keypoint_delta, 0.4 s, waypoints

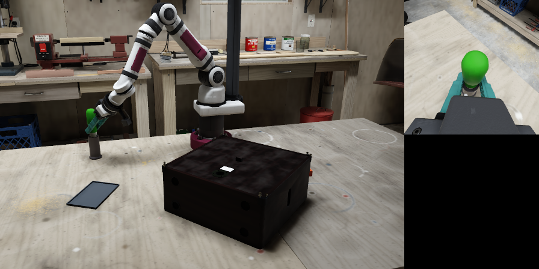R -407 438 1270, -61 71 35, 50 0 87, 29. Camera 553, 0 34 94, 100 0 0

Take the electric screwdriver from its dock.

R501456499514501527485501476
